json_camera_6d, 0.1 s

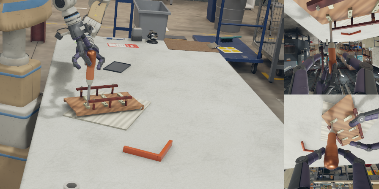R -191 -126 1719, 36 89 28, 14 -35 93, 29, tips 0 -23 145, 0 22 145. L -207 -108 1802, 13 64 -75, 98 2 19, 59, tips 0 38 146, 0 -38 147. Base. Camera 739, 9 -93 -36
{"right": {"position": [-0.191, -0.126, 1.719], "rotation": [-0.924, 0.290, 0.249, 0.140, -0.349, 0.927], "gripper": 0.029, "thumb": [0.000, -0.023, 0.145], "index": [0.000, 0.022, 0.145]}, "left": {"position": [-0.207, -0.108, 1.802], "rotation": [-0.140, 0.765, 0.629, 0.981, 0.022, 0.192], "gripper": 0.059, "thumb": [0.000, 0.038, 0.146], "index": [0.000, -0.038, 0.147]}, "base": [0.000, 0.000, 0.000]}

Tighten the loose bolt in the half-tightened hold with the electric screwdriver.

{"right": {"position": [-0.191, -0.126, 1.719], "rotation": [-0.924, 0.290, 0.249, 0.140, -0.348, 0.927], "gripper": 0.014, "thumb": [0.000, 0.000, 0.135], "index": [0.000, -0.010, 0.131]}, "left": {"position": [-0.207, -0.110, 1.806], "rotation": [-0.139, 0.766, 0.627, 0.982, 0.024, 0.189], "gripper": 0.060, "thumb": [0.000, 0.038, 0.146], "index": [0.000, -0.038, 0.147]}, "base": [0.000, 0.000, 0.000]}
